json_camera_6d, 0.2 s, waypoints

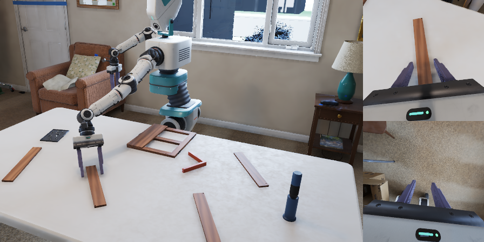R -500 -258 2470, -3 93 37, 42 -33 85, 53. L -387 225 1416, 19 95 -24, -93 10 -34, 70. Base. Camera 767, 3 -93 -37
{"right": {"position": [-0.500, -0.258, 2.470], "rotation": [-0.908, -0.180, 0.378, 0.418, -0.328, 0.847], "gripper": 0.053}, "left": {"position": [-0.387, 0.225, 1.416], "rotation": [0.299, -0.293, -0.908, -0.934, 0.102, -0.341], "gripper": 0.070}, "base": [0.000, 0.000, 0.000]}

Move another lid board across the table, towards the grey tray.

{"right": {"position": [-0.500, -0.258, 2.470], "rotation": [-0.908, -0.179, 0.378, 0.418, -0.328, 0.847], "gripper": 0.053}, "left": {"position": [-0.387, 0.225, 1.416], "rotation": [0.299, -0.295, -0.908, -0.934, 0.103, -0.341], "gripper": 0.031}, "base": [0.000, 0.000, 0.000]}
